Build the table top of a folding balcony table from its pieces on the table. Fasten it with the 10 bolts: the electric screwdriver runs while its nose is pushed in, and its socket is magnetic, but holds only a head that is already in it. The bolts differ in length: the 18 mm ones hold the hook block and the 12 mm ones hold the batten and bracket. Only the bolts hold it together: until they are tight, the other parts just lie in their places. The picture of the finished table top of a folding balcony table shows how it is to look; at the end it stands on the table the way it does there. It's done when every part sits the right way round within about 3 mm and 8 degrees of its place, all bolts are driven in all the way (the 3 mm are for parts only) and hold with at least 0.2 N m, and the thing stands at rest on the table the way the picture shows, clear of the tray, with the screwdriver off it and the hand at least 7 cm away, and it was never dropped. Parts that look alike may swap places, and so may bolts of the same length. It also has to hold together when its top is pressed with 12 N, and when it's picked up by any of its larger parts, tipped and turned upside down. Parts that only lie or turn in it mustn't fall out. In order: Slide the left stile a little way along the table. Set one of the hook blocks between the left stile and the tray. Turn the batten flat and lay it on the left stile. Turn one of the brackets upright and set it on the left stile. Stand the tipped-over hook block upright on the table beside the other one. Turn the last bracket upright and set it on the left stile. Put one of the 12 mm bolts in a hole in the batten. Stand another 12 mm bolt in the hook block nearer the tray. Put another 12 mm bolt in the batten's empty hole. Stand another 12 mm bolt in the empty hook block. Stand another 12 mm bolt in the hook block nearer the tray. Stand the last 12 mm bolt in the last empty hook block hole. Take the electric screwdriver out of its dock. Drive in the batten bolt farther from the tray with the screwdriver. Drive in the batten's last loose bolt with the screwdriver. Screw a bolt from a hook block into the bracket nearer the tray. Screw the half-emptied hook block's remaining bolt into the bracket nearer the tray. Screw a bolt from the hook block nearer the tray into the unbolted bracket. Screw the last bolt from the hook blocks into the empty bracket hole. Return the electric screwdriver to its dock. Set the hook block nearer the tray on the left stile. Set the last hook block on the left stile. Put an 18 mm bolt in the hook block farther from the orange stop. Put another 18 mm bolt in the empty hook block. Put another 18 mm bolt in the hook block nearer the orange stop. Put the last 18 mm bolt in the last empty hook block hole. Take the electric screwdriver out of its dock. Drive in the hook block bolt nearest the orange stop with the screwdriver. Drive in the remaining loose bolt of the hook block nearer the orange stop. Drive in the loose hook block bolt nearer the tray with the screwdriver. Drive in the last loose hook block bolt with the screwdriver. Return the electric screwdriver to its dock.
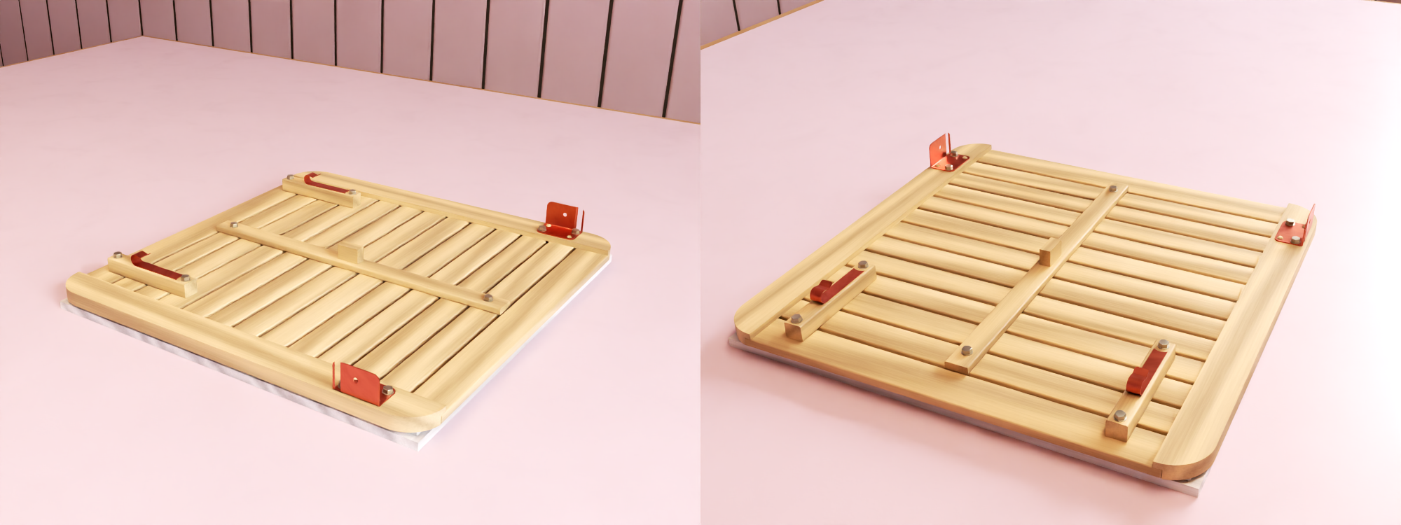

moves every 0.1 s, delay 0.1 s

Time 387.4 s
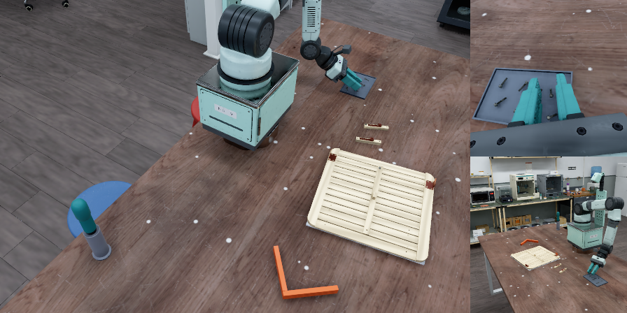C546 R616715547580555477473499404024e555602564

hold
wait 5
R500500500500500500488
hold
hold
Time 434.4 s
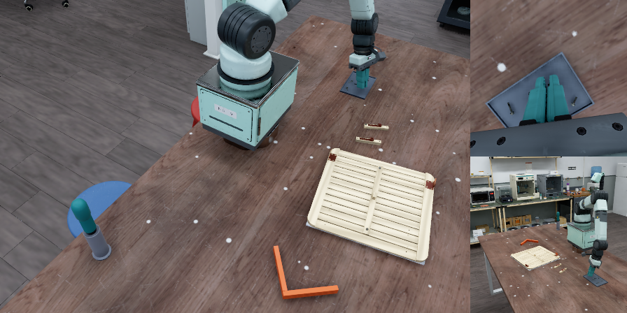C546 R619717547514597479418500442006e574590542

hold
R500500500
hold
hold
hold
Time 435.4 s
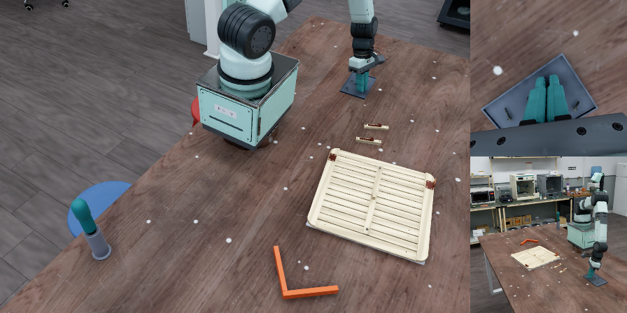C546 R619720547514597478418499443006e574592543

R500503500
R500500500
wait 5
R500500500500500500508
hold
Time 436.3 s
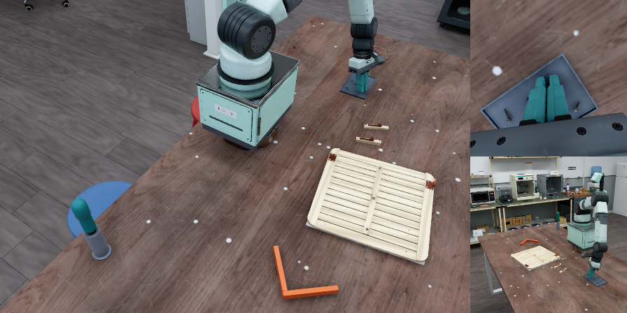C546 R619720547514597478418499443006e574593543

hold
hold
hold
hold
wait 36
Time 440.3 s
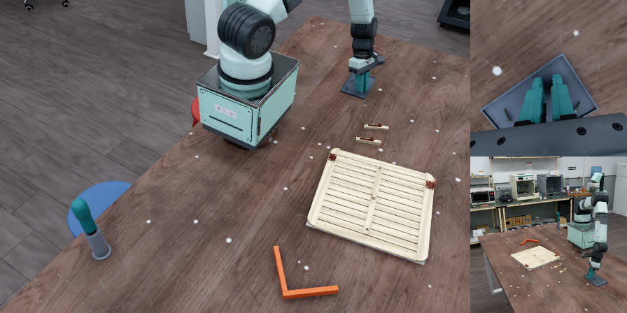C546 R619720547514597478418499443014e574593543

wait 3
R500499500
R500491500498500499500
R500483500495500497504
R499484500488500491500
R499488500480500486509
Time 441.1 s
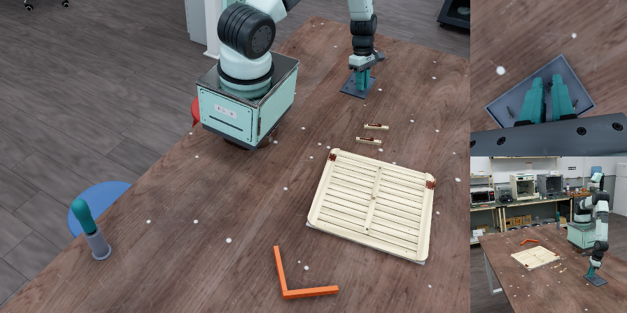C546 R619717547516595475418499443014e572590545

R500491501477500483500
R500493502476499482500
R499496502478499484500
R499500502482500487500
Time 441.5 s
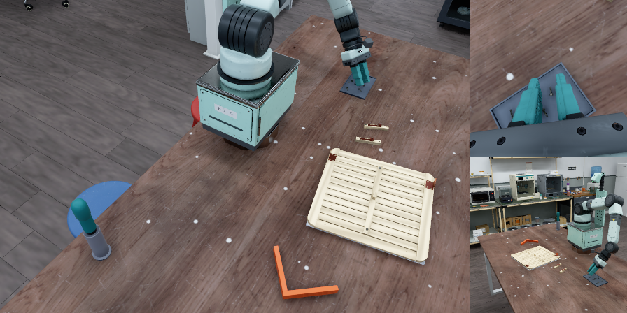C546 R619712547536577447418499443023e552600565

R499506501488500491500
R500510500493500495500
R500507499
R499503500499499499500
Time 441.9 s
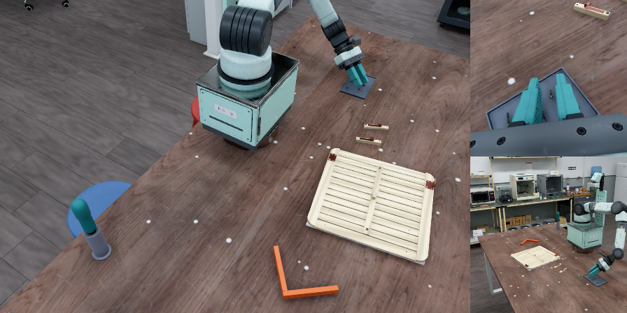C546 R619714547546560434418500443023e544614573

hold
R500500500500500500500
hold
hold
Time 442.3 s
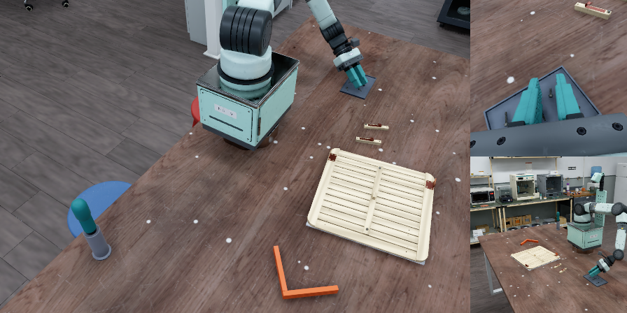C546 R619715547546559434418500443023e544616573

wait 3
R500502500500501500496
R500504500500502501500
R500505500500503501500
R500505500500502500496
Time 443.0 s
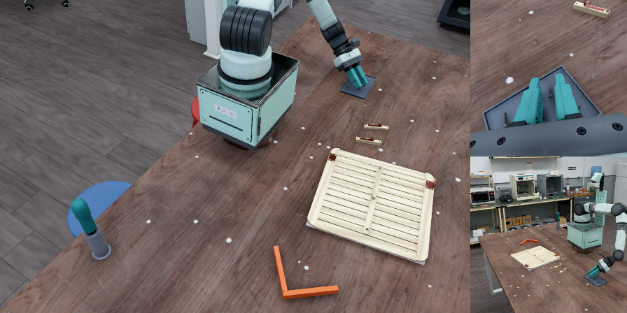C546 R619715547545559433417500444019e545616573

R500505500
R500505500500500500496
R500504500
R500503500
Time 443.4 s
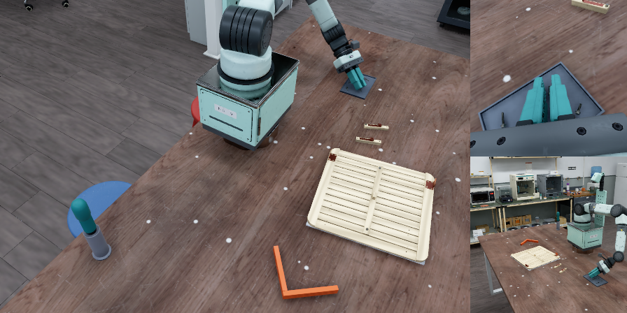C546 R619718547544559432416499446011e546618573

R500503500
R500500500
hold
hold
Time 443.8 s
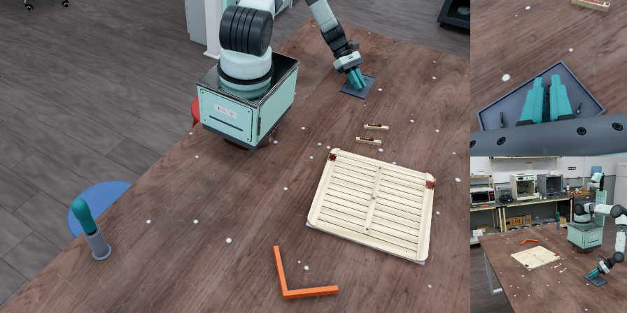C546 R619718547544559432416499446011e546619573

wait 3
R500500500500500500497
hold
hold
R500500500500500500497
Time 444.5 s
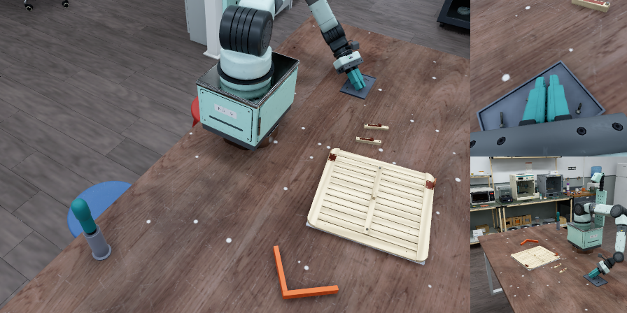C546 R619718547544559432416499446007e546619573

hold
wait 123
R500493499501501499500
R500483498502502498500
R501480493506507494500
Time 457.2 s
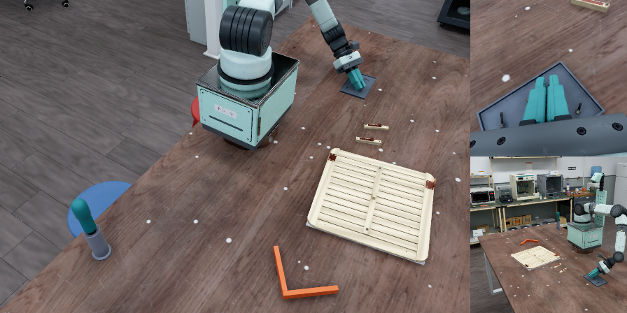C546 R619717547544559432416500446006e546618573

R501482485511514488500
R501486480514518485500
R501489479516521483500
R500492477516522483500
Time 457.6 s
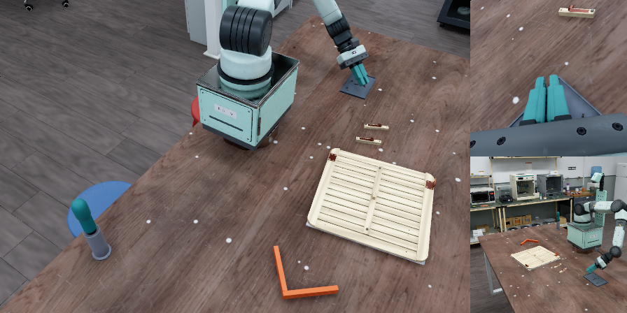C546 R619710541541562433409520463006e544610572

R499493478516523483500
R499495478516523483500
R499496479515523483500
R498497478514524484500
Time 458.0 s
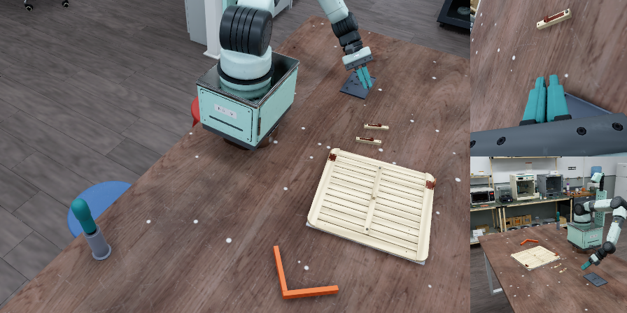C546 R619707532536568436413549503006e545605570

R497497479514524485500
R497497478514524484500
R497497479513524484500
R496498479512525485500
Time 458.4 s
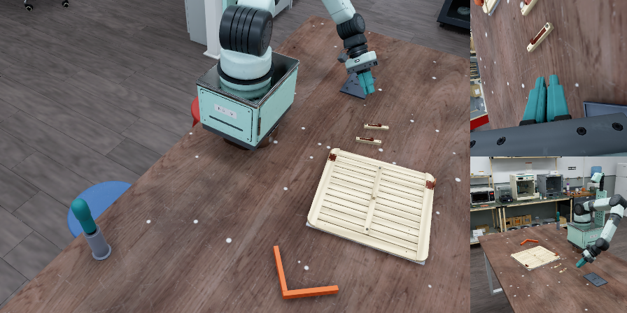C546 R617705522531573439436563543006e546601569

R495499479512526486500
R495500480512526486500e507496495
R495500480511526485500
R494500480511527486500
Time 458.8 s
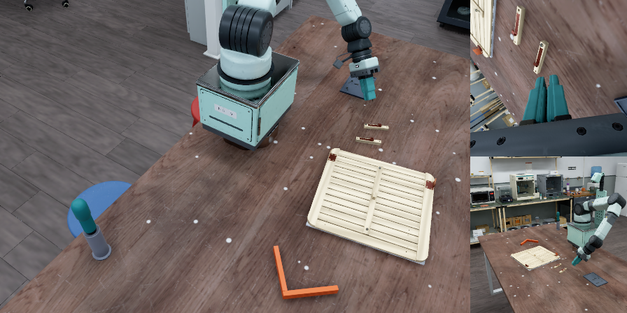C546 R615705513525578442474563573006e549599566

R493500481511527486500
R493500481510527486500
R493500482509527487500
R493501482509528488500
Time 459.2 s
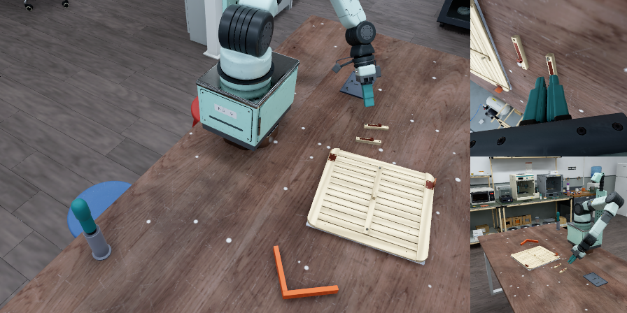C546 R612705505519582446520551584006e553596563

R491502481508529488500
R491503481507528487500
R491503482507529487500
R491503483507529488500
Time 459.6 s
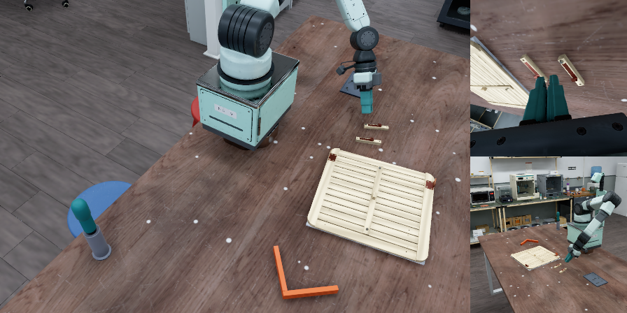C546 R609706497513585449562533571006e558594559

R490504483507530489500
R490506484506529489500
R490507484505528490500
R491509486504525491500
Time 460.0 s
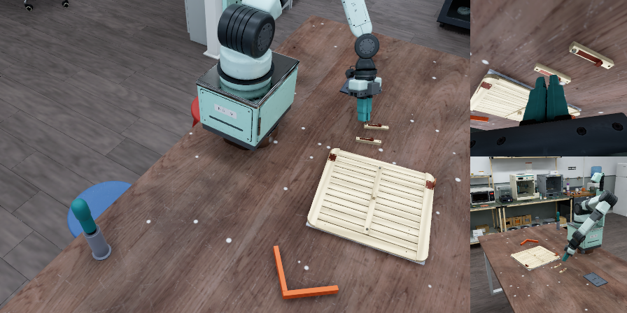C546 R605708490507588453591514539006e564593554

R492512489503521492500
R494514493502515495500
R497515496501507498500
R499512499501503499500
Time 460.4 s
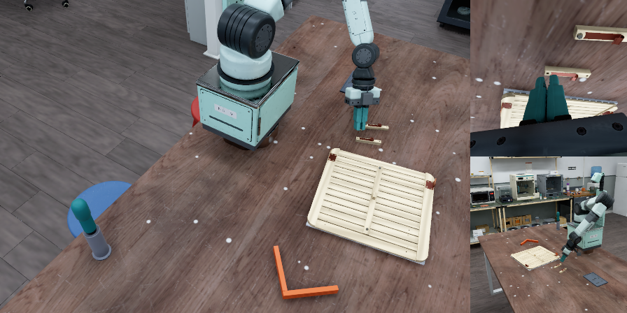C546 R601713485502590456600502508006e569595550

hold
hold
hold
R500500500
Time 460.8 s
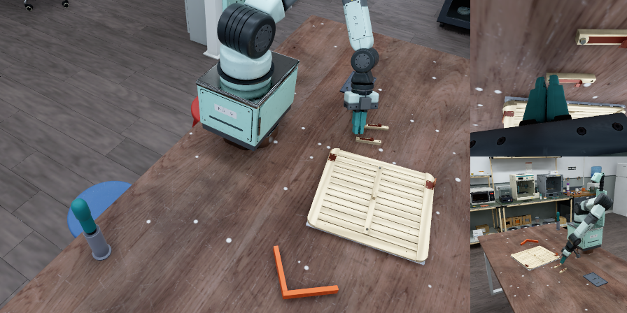C546 R601716485502590457600501506006e571597549

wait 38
R500501500
R501503499
R501504499
R500504500
R500505500
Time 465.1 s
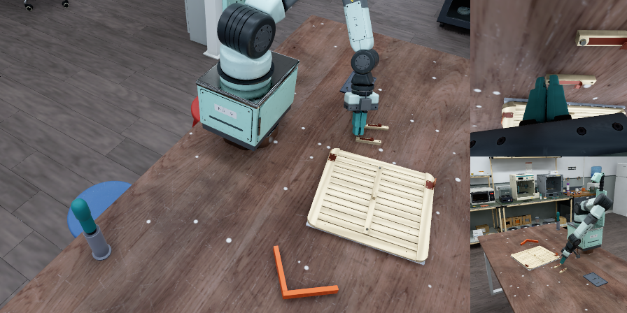C546 R601717484502590457600501506006e572598548

R500505500
R500505500
R500504500
R500502500
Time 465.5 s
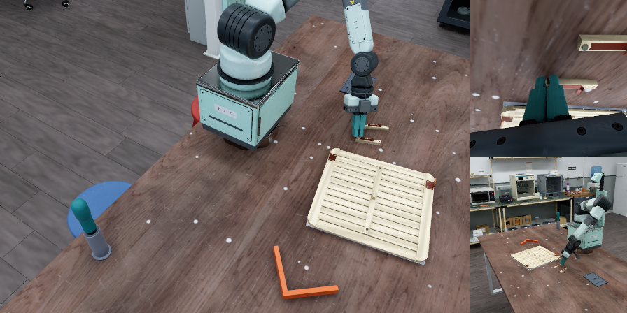C546 R601719484502590457600501506006e573599548

hold
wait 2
Re501499498
R500500500500500500508
hold
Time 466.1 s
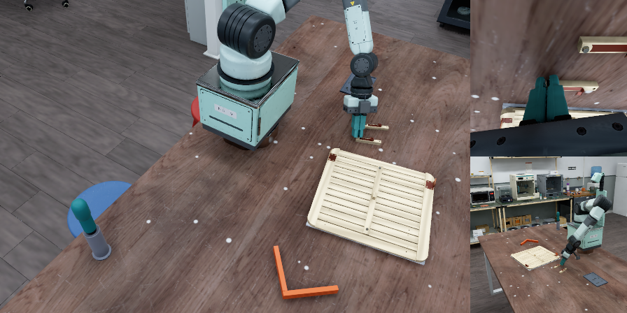C546 R601719484502590457600501506006e573599548

hold
hold
hold
hold
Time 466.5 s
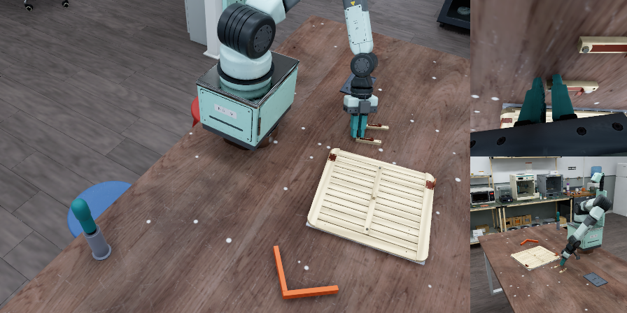C546 R601720484502590457600501506014e573599548

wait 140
R500493501
R500483503501499501500
R502479513505496505500
R505479527509493510503
R507482537513490514500
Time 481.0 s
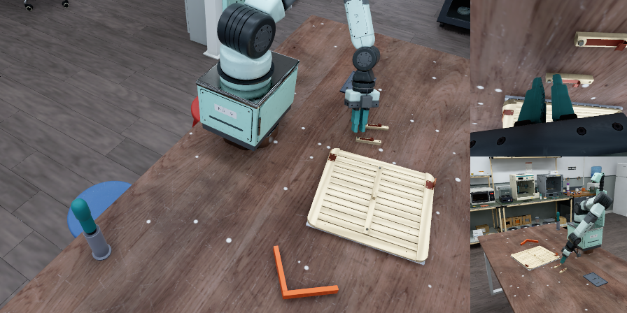C546 R601714487500592460600504508014e571594548

R508487543516488516504
R508492544517487516500
R508494546518487515500
R509496547520487514500
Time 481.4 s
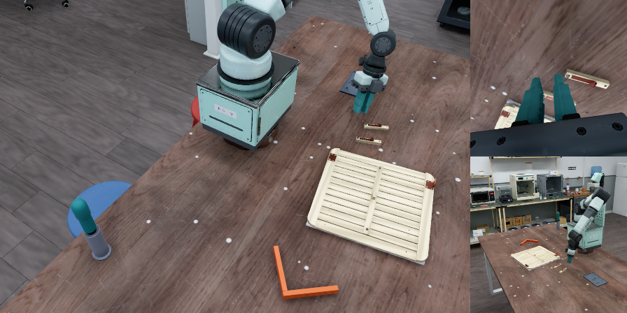C546 R605708504485597479594521528018e571586543

R509497547521487513504
R509498546521487512500
R509499547522487512500
R509502546522488511500e520520484
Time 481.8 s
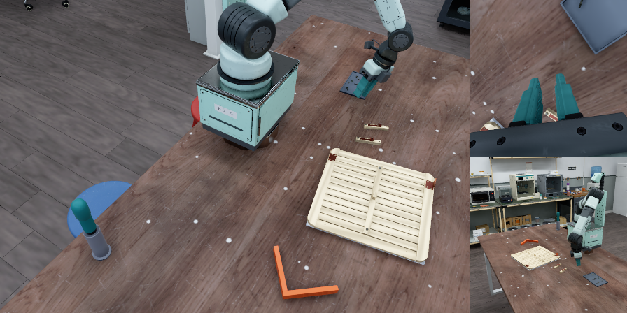C546 R609706524468595503581526552022e578587534

R509503544522489509500
R508505544523489508500
R508507543523490507505
R507512538520492506500
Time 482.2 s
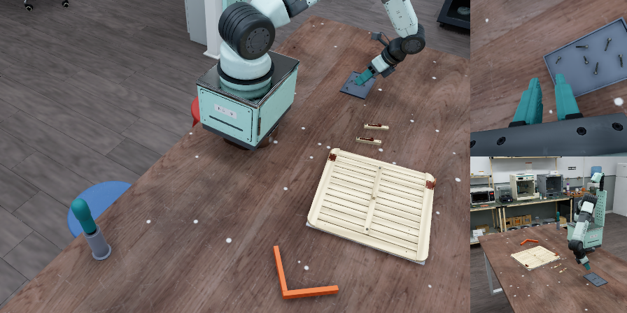C546 R613706544452584525567516573022e586596527

R506515531517494505500
R504517520511496503500
R502517510506499501497
R501512503
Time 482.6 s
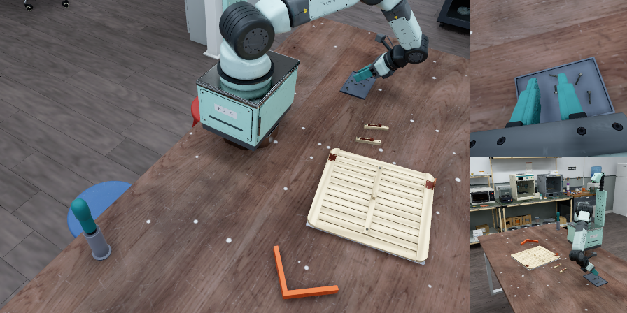C546 R615712557443573538558502582027e592612523

R500506500501500500500
hold
hold
hold
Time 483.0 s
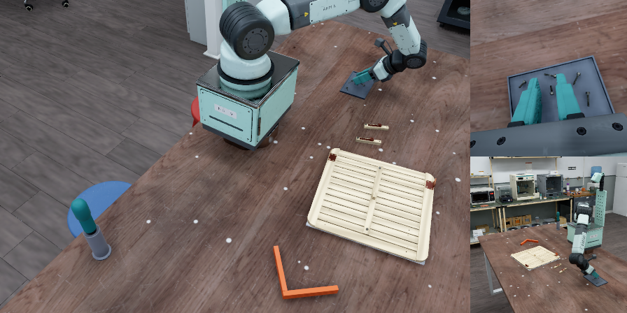C546 R615715557443572540558500582024e593615523

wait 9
R500500500500500500496
R500501501
R500504502500499500500
R500505502500498500496
R500505501
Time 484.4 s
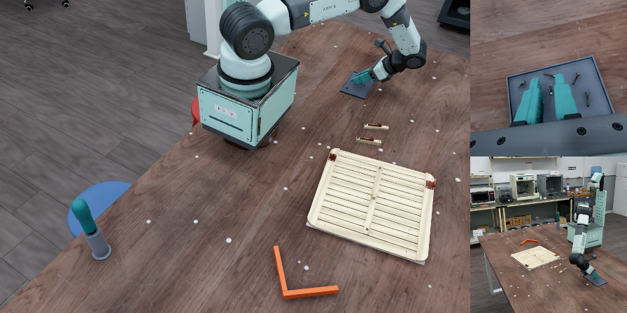C546 R615716558443572540557500582020e593616523

R500505500500499500495
R500504500
R500504500
R500504500
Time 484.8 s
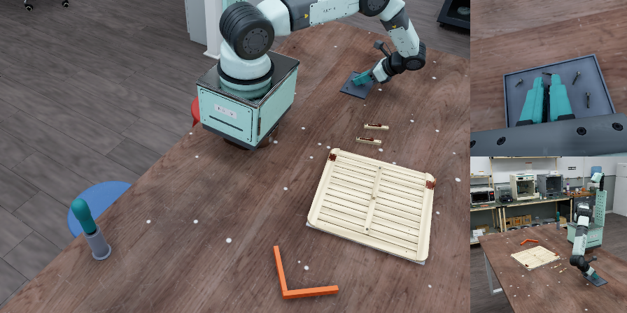C546 R615718558442572539556500583011e593618523

R500503500
R500500500
hold
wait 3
R500500500500500500497
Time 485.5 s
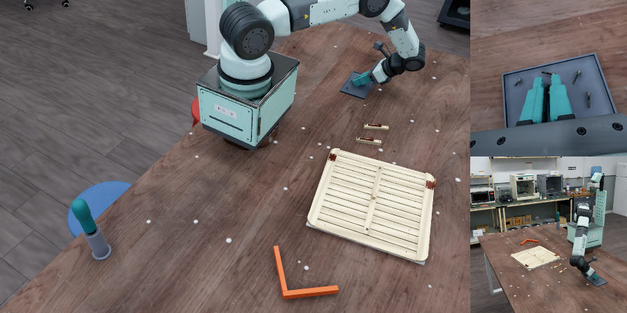C546 R615719558442572539556500583011e593619523

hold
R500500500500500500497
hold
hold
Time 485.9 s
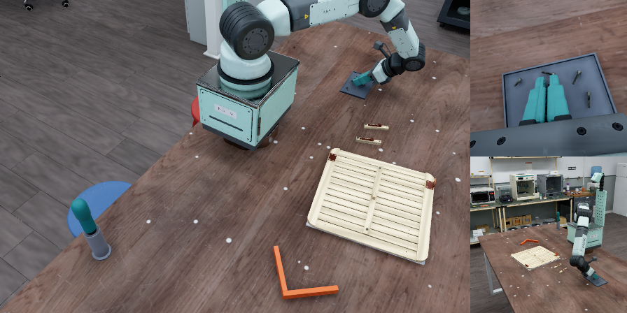C546 R615719558442572539556500583006e593619523

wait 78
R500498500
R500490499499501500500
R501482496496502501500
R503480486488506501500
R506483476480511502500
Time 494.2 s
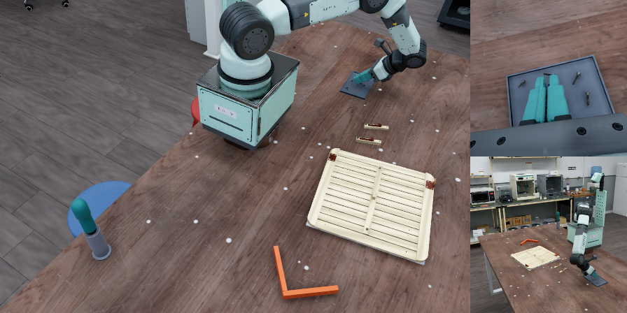C546 R616715557442572538557503582006e593615523

R507487471475514502500
R507491469473515501500
R508494468473516500500
R508495468474516499500
